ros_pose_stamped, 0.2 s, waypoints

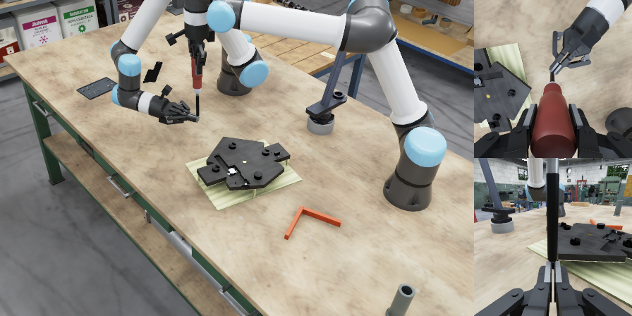R 419 -245 97, -50 86 -9, 87 50 0, 2. L 409 -226 307, 0 -2 -100, -37 -93 2, 36. Camera 1241 849 1063, -53 -55 -64, -74 67 4
right_pose: {position: {x: 0.4189, y: -0.2452, z: 0.0971}, orientation: {x: -0.370, y: -0.639, z: -0.337, w: 0.584}}
right_gripper: {position: 0.0018}
left_pose: {position: {x: 0.4091, y: -0.2264, z: 0.3074}, orientation: {x: 0.982, y: -0.190, z: 0.003, w: 0.008}}
left_gripper: {position: 0.0364}

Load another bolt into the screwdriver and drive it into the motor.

right_pose: {position: {x: 0.4188, y: -0.2452, z: 0.0985}, orientation: {x: -0.369, y: -0.638, z: -0.338, w: 0.586}}
right_gripper: {position: 0.0000}
left_pose: {position: {x: 0.4091, y: -0.2264, z: 0.3058}, orientation: {x: 0.982, y: -0.190, z: 0.002, w: 0.008}}
left_gripper: {position: 0.0266}
